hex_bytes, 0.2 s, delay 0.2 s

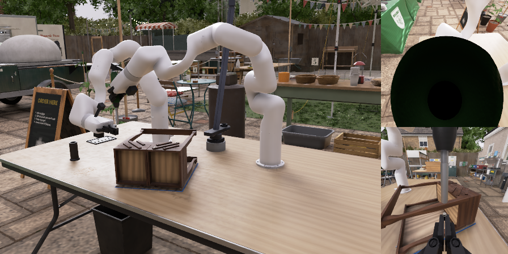R -350 368 1499, 79 12 -59, -60 0 -80, 2. L -319 211 1475, -57 64 52, 67 0 74, 29. Camera 544, -1 23 97, 100 3 0

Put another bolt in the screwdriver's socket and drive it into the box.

7F87FE80D800800800FE87FF8017FF800800800FFF
